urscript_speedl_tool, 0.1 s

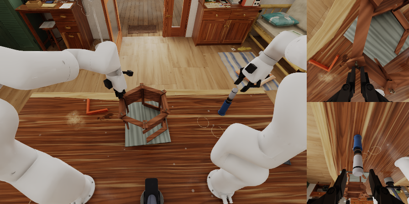R 473 554 580, -34 94 -8, 21 0 -98, 50. L -184 587 548, 0 100 0, 75 0 -67, 11. Camera 804, 0 77 64, 100 0 0

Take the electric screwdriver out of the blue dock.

speedl(in_tool([0.005, 0.001, 0.112, 0.00, 0.00, 0.00]), a=5) # right
rq_move(111) # right
speedl(in_tool([0.005, 0.002, -0.053, -0.15, -0.16, -0.26]), a=5) # left
rq_move(223) # left
